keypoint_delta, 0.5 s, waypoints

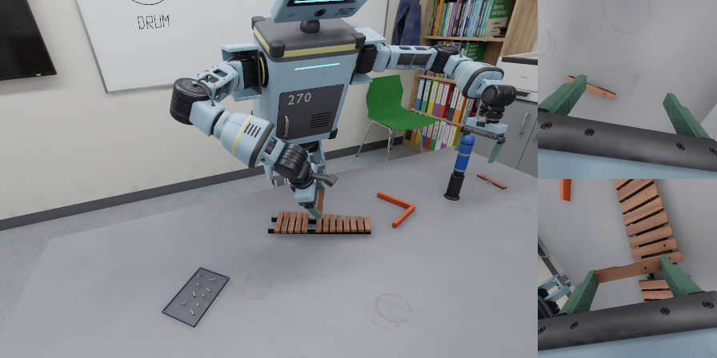R 122 491 721, 42 84 35, -22 46 -86, 85. L 724 476 955, -12 99 -2, -46 -3 89, 110. Base. Camera 585, -3 49 87, 100 7 0

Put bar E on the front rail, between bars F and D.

R523506527404584427411494420 L553537463551505516503498496 B500500500
